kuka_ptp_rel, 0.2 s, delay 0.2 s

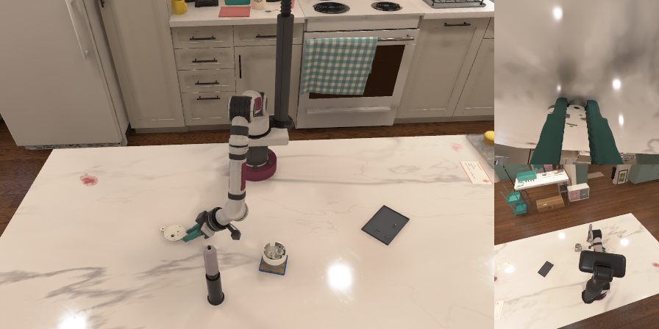R joints 10 57 99 -77 63 133, 345 -232 15, -24 -66 -71, 94 -34 0, 20. Camera 1133 -48 964, -77 1 -64, 3 100 -2

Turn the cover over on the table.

PTP_REL {A1 0.00, A2 -0.27, A3 0.15, A4 -0.04, A5 0.19, A6 -0.14}
GRIP(11.8)
